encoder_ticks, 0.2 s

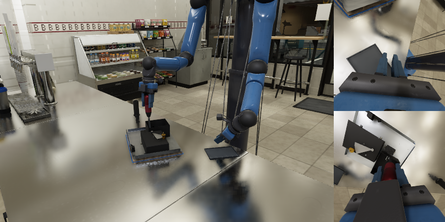R joints -8 16 83 1 -91 -7, 564 -143 203, 15 4 -99, 26 -97 0, 36. L joints 25 6 59 37 -90 75, 385 208 61, -6 -69 -72, -94 -20 26, 16. Torso joints 844. Base. Camera 1234 821 597, -60 -72 -35, -76 65 -3
1956,2231,2994,2061,1018,1972,36,2330,2119,2716,2470,1028,2896,16,844,0,0,2048

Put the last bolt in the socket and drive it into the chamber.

1956,2229,2994,2061,1021,1971,0,2330,2118,2716,2470,1027,2895,16,844,0,0,2048
